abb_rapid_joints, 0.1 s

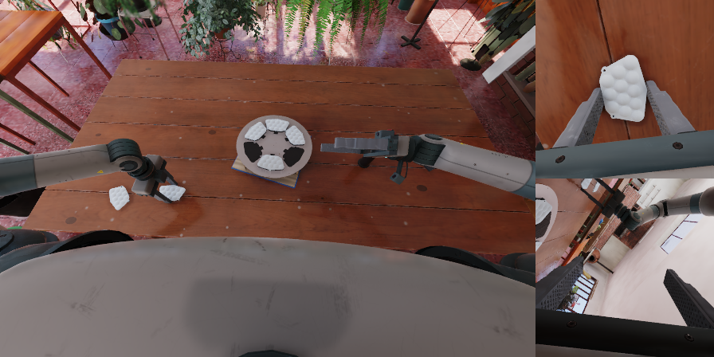R joints 47 70 -80 116 -4 45 120, 432 -158 270, 0 100 1, -50 0 87, 120. L joints 43 73 -81 126 -123 70 -35, 372 391 15, 0 -1 -100, 100 -5 0, 64. Torso joints 761. Base. Camera 115 3 704, 43 2 -90, 5 -100 0
T_ROB_R: MoveAbsJ [47.5,70.2,-79.9,115.7,-4.3,44.8,119.9], vmax, fine, tool0;
T_ROB_R: g_MoveTo 119.8;
T_ROB_L: MoveAbsJ [43.3,73.1,-80.7,125.9,-122.7,69.9,-35.3], vmax, fine, tool0;
T_ROB_L: g_MoveTo 63.6;
Set_torso [760.6];
Set_base [0.0,0.0,0.0];

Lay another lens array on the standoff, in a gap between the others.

T_ROB_L: MoveAbsJ [44.2,73.6,-80.1,127.2,-121.6,71.2,-35.2], vmax, fine, tool0;
T_ROB_L: g_MoveTo 53.7;
